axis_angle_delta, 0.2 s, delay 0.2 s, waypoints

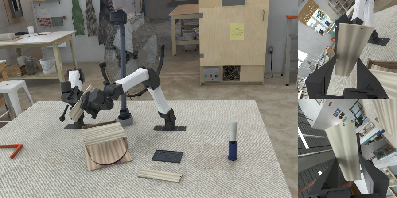R 322 -138 268, 51 85 16, -41 40 -82, 61. L 306 -99 294, -37 -90 -24, -42 39 -82, 61. Camera 1657 535 852, -91 -20 -37, -18 98 -8

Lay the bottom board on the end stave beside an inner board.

right position: 0.0 0.0 0.2; rotation: 0.31 -0.90 -0.31 0.6; gripper: 7.5
left position: -0.1 0.1 0.0; rotation: 0.92 0.09 -0.37 0.9; gripper: 5.7
